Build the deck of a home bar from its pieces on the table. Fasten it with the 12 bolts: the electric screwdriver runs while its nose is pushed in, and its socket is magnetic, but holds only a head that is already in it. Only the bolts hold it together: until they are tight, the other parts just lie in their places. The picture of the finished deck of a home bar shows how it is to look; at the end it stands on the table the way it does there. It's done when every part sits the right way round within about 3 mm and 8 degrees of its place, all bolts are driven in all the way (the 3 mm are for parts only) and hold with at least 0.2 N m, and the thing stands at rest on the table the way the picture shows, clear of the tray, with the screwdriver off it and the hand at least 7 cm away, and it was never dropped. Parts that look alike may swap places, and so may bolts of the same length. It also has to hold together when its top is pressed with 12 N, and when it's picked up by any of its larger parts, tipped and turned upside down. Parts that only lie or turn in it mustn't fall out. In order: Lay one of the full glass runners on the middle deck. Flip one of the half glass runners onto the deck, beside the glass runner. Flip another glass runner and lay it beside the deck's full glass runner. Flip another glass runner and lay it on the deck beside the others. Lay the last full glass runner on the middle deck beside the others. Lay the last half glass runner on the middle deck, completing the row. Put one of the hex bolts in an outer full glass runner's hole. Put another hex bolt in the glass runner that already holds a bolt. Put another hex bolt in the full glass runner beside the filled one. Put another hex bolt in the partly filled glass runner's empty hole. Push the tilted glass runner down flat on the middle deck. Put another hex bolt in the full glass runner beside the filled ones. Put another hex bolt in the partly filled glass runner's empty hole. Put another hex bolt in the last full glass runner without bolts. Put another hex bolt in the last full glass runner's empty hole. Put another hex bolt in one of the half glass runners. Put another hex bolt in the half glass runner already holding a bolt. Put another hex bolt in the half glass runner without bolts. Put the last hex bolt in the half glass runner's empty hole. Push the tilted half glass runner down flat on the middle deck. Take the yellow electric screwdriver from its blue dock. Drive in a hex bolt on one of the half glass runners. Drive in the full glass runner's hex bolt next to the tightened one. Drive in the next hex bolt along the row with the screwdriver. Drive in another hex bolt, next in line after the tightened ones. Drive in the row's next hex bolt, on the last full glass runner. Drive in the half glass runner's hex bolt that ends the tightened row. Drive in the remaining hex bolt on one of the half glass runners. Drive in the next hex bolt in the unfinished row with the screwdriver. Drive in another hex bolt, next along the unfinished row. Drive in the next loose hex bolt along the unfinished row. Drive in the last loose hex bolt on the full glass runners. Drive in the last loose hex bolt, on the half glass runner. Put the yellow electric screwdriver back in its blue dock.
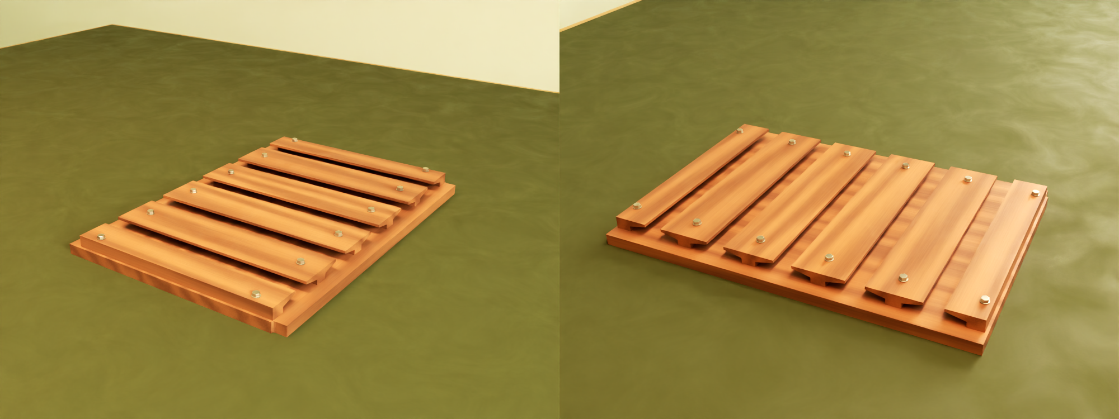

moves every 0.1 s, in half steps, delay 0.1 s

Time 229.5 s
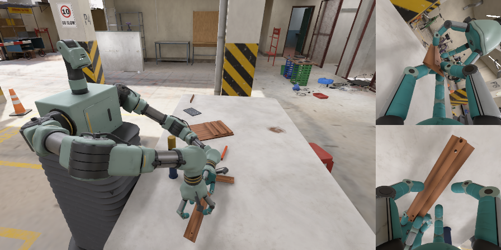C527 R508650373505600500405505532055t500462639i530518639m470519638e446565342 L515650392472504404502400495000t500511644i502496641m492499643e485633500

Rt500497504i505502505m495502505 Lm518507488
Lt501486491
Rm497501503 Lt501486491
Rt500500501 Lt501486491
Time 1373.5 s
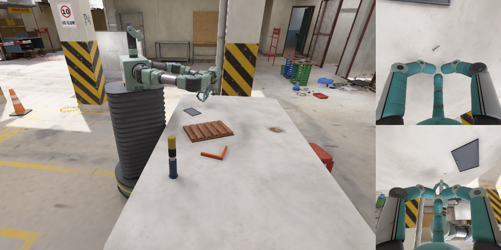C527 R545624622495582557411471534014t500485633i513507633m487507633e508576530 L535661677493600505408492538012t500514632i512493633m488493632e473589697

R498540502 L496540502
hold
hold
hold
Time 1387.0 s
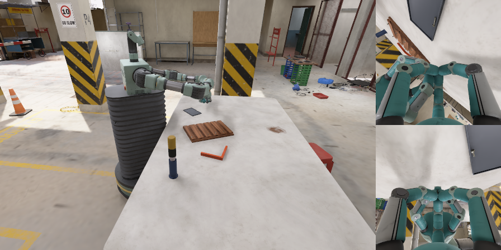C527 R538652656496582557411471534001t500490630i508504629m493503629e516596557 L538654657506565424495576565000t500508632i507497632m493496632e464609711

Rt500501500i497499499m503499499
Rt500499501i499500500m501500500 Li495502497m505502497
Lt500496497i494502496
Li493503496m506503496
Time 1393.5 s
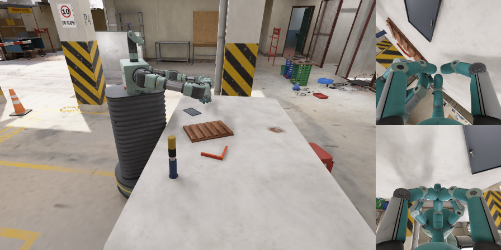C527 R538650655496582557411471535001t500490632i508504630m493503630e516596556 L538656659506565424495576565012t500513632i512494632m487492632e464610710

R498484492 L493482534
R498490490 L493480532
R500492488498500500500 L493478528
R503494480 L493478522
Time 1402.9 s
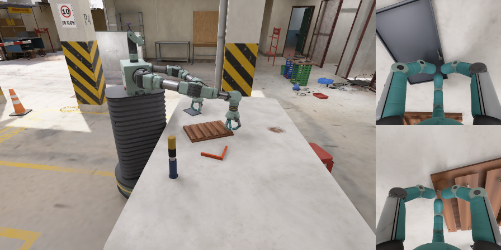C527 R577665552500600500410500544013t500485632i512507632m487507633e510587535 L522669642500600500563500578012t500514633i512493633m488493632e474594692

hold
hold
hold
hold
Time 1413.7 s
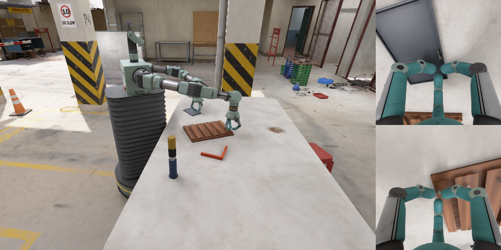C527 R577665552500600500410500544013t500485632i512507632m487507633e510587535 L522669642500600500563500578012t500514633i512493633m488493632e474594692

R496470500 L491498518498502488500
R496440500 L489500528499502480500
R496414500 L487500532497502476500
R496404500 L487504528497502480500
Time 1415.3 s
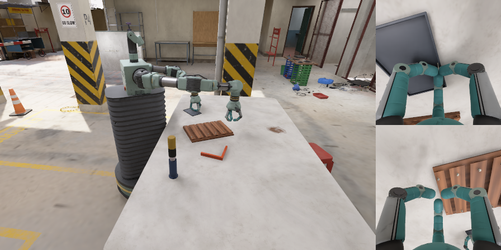C527 R577647551500600500410500544013t500485632i512507632m487507633e509578532 L521672647514599498563493577002t500510630i507496630m492496630e471597702

L496500502500500500500t500499500i498501499m502501499
L492500498
L484500495t500498500i497502499
L478500491500502506500
L474502489501500514500m503501498
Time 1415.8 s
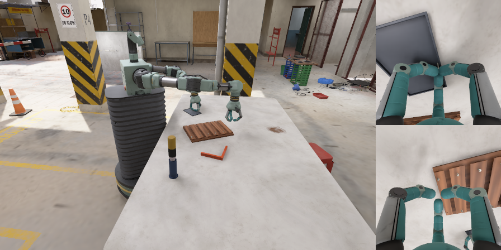C527 R577647551500600500410500544013t500485632i512507632m487507633e509578532 L521672646514599498563493577002t500510630i507496630m492496630e471597702

L476502489503500520500
L480502489503500524500
L486502493503500520500
L490502496501500514500i498501500
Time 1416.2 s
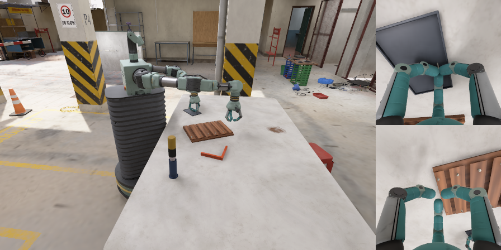C527 R577647551500600500410500544013t500485632i512507632m487507633e509578532 L518672645506600499564497577002t500510631i506496630m492496630e472596700

L494498500
L494492500t500497498m503502498
L496486502
L496478500
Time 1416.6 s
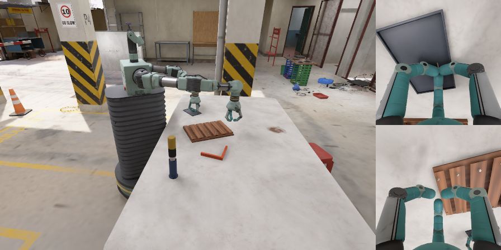C527 R577647551500600500410500544013t500485632i512507632m487507633e509578532 L517672644500600500564500577002t500510631i506496630m492496631e473596697

L496478500t500497498m504502498
Lt500498499i497502498
hold
L498498502
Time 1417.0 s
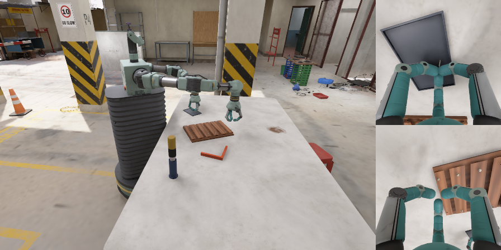C527 R577647551500600500410500544013t500485632i512507632m487507633e509578532 L517669644500600500564500577001t500509631i507496631m493496631e473594698

Li496502498
hold
hold
L496498500t500497499
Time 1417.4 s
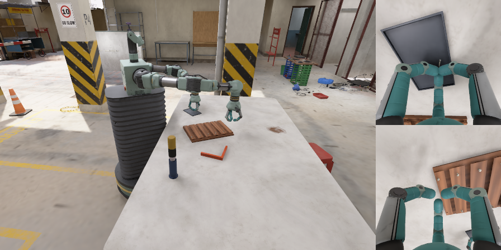C527 R577647551500600500410500544013t500485632i512507632m487507633e509578532 L517669644500600500564500577000t500509631i507497631m492496631e473594698

hold
R496496502
R496496504 L498496500m504502498
L498494498
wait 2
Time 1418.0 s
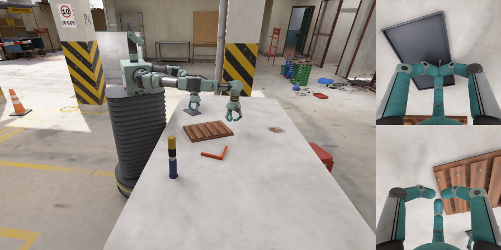C527 R577647552500600500410500544013t500485632i512507632m487507633e509578532 L517669644500600500564500577000t500508631i506497631m493496631e473594698

Lm505502497
hold
hold
R496496502
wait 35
L500496506
L506490512500498500500
L517486529500492500500
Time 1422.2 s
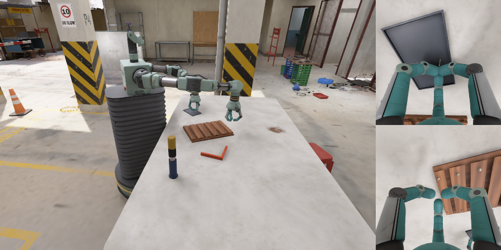C527 R577647552500600500410500544013t500485632i512507632m487507633e509578532 L517669644500600500564500577000t500508631i507497631m493496631e473594698

L530482547500484500500
L543484568500476500500
L551490582500468500500
L551498586500466498500
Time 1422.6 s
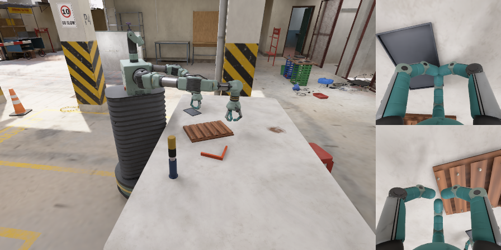C527 R577647552500600500410500544013t500485632i512507632m487507633e509578532 L522667651500600500557500582000t500508631i507497631m493496631e473593699

L543510576500470498500
L530518555500476498500
L519524535
L507524518
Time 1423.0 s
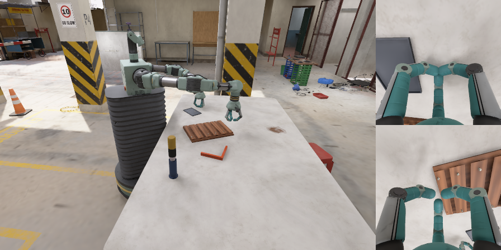C527 R577647552500600500410500544013t500485632i512507632m487507633e509578532 L529669662500600500544500590000t500508631i507497631m493496631e472594702

L502520508
Lm504502498
L498506502t500500499i499500499m501500499
Lt500503501i503498501m498498501
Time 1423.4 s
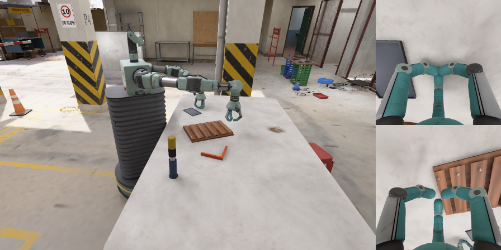C527 R577647552500600500410500544013t500485632i512507632m487507633e509578532 L529672663500600500542500591000t500508631i506497631m493496631e472596701

Lt500504501i505497501m497497501
Lm497498501
hold
Lt500502500i502499500m498499500
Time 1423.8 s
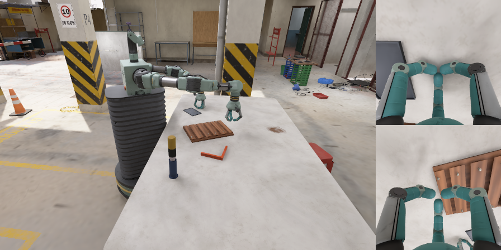C527 R577647552500600500410500544013t500485632i512507632m487507633e509578532 L530672663500600500542500591008t500512632i511494632m490494632e472596701

L496494502m498499500
L496492502
L498490502500498500500
L500488502500486500500
L504486504504464500500i500500501
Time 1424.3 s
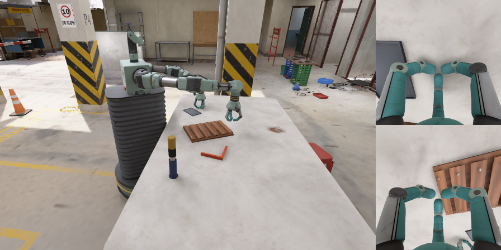C527 R577647552500600500410500544013t500485632i512507632m487507633e509578532 L530672664500600500542500591012t500514632i512493632m488493633e472596701

L510486504508438500500
L516488507512410500500
L520490507516390501500
L520494509518380501500
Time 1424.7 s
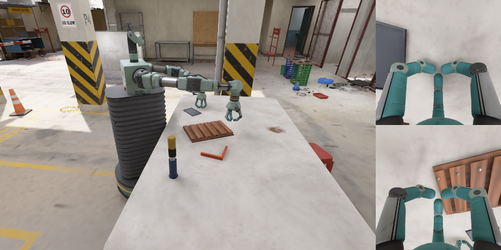C527 R577647552500600500410500544013t500485632i512507632m487507633e509578532 L531670664499600504511496599012t500514632i512493633m488493633e473595699

L518496509516384501500
L514496509514402501500
L510494506510428500500
L504494504506458500500
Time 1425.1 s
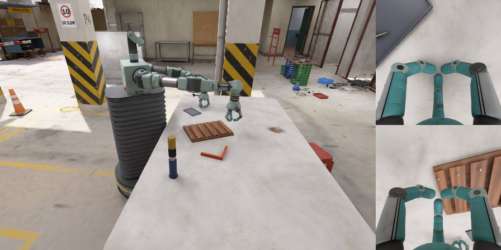C527 R577647552500600500410500544013t500485632i512507632m487507633e509578532 L535670666494599510455488588012t500514632i512493633m488493633e475596689

hold
hold
hold
hold
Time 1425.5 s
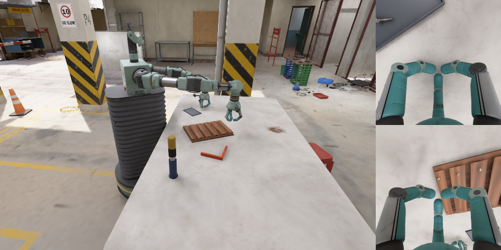C527 R577647552500600500410500544013t500485632i512507632m487507633e509578532 L535670666492599511443487581012t500514632i512493633m488493633e475596685

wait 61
L494494500
L494486500
L492476496500506500500
L486466487498516500500
L477462473494532500500
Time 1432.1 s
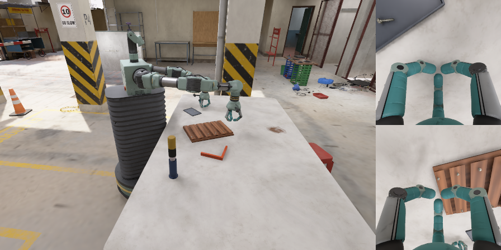C527 R577647552500600500410500544013t500485632i512507632m487507633e509578532 L535669666492599511444486582012t500514632i512493633m488493633e475595685

L466458457492552498500
L454462438488572498500
L445470424486590497500
L441478418484598499500
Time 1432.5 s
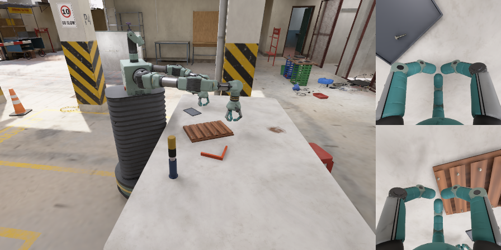C527 R577647552500600500410500544013t500485632i512507632m487507633e509578532 L532663660495599509463490592012t500514632i512493633m488493633e475591691

L443486420484594499500
L453490432486582499500
L464494449490562498500
L473496465492542500500
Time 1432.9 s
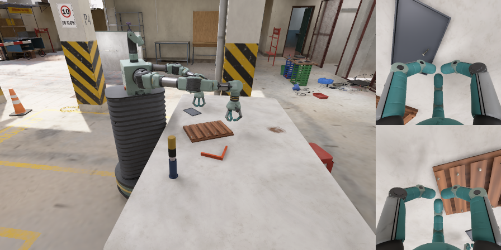C527 R577647552500600500410500544013t500485632i512507632m487507633e509578532 L524661648499600503511497599012t500514632i512493633m488493633e474589695

L483496481496524500500
L490496492
hold
hold
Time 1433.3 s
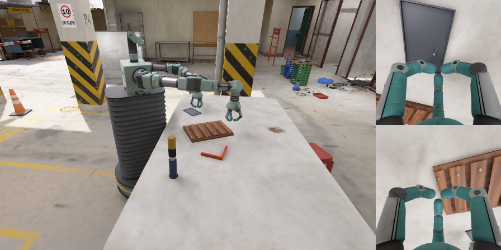C527 R577647552500600500410500544013t500485632i512507632m487507633e509578532 L521661643500600500529500596012t500514632i512493633m488493633e474589695

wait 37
L496498500500502500500
L496502500500506500500
L494508498498514500500
L492518494498524500500
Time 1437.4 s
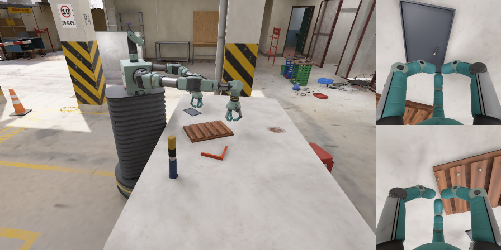C527 R577647552500600500410500544013t500485632i512507632m487507633e509578532 L521661643500600500531500595012t500514632i512493633m488493633e474589695

L490528490498534500500
L488534488500542498500
L488534488500542498500
L490526490500536498500
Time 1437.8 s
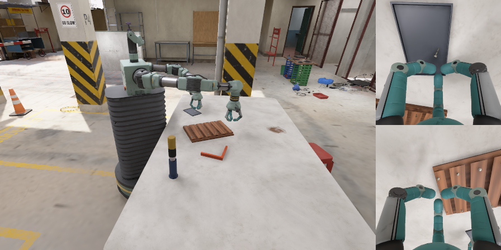C527 R577647552500600500410500544013t500485632i512507632m487507633e509578532 L520664642500600499544501590012t500514632i512493633m488493633e474591694

L492518494500528500500
L494510498
hold
L496500500
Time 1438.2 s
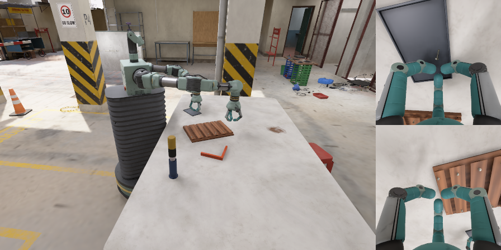C527 R577647552500600500410500544013t500485632i512507632m487507633e509578532 L519668640500600500559500581012t500514632i512493633m488493633e474593693

hold
hold
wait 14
L494498506500502498500
L487498514504504496500
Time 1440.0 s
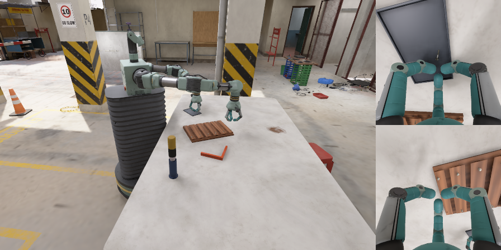C527 R577647552500600500410500544013t500485632i512507632m487507633e509578532 L519669640500600499560501580012t500514632i512493633m488493633e474593693

L483500521506504494500
L481502525506504494500
L483508523506504496500
L487512514
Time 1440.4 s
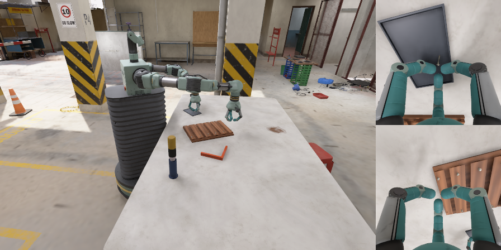C527 R577647552500600500410500544013t500485632i512507632m487507633e509578532 L517669643502600502561497579012t500514632i512493633m488493633e474593695

L494514508502502498500
L496512502
L498510502
Lt500499500i498501500m501501500
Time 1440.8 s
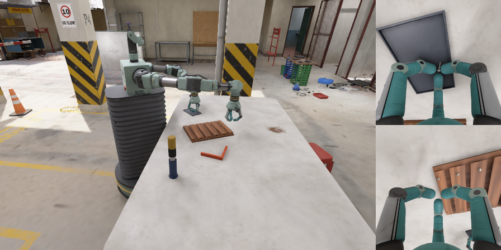C527 R577647552500600500410500544013t500485632i512507632m487507633e509578532 L517671644503600503562495578012t500514632i512493633m488493633e473593696

L496504502500498500500t500499499i497501498m502501498
L496502502500496500500t500497498i495503497m504502497
L498500502500498500500t500496498i495503497m505503497
L498498500500500500500
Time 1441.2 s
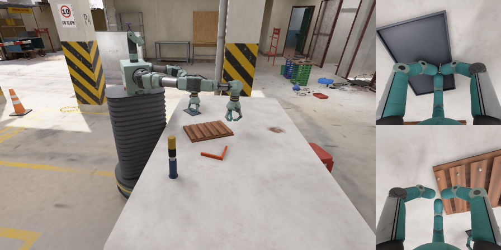C527 R577647552500600500410500544013t500485632i512507632m487507633e509578532 L517672644503600503561495579006t500512631i508495631m490494631e473594696

Lm503502499
L498496500500500500500t500498500i498501499
hold
L496498500500500500500
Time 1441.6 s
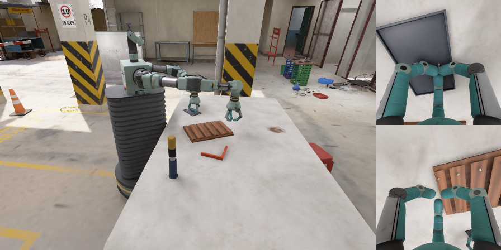C527 R577647552500600500410500544013t500485632i512507632m487507633e509578532 L517672644503600503561495579002t500510631i507496630m492496630e473594696

L496494500500502500500
L496490500
L496482502
L496478502t500498499i497502498m503501499
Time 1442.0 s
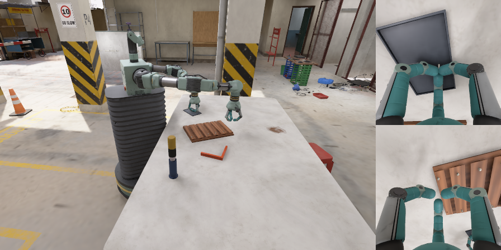C527 R577647552500600500410500544013t500485632i512507632m487507633e509578532 L517672644503600504562495578002t500510631i507496631m493496630e473594696

L496478502i496502498m503502499
Lt500497499
hold
hold
